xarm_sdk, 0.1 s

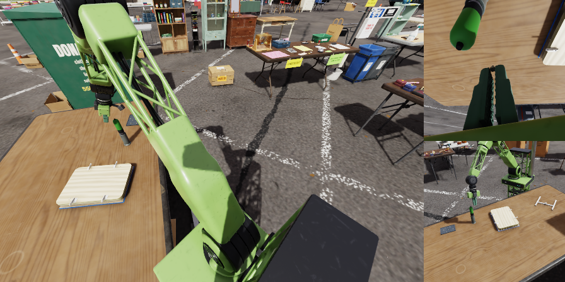R 937 68 226, 26 26 -93, -90 42 -14, 6. Base. Camera -2 138 790, 51 -49 -71, -70 -72 0
arm.set_servo_cartesian([937.3, 68.1, 225.7, -171.6, 19.9, -111.9])
arm.set_gripper_position(47)
base.move(0.0, 0.0, 0.0)

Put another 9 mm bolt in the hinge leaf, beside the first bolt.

arm.set_servo_cartesian([901.1, 91.2, 198.2, -173.3, 12.4, -108.9])
arm.set_gripper_position(0)
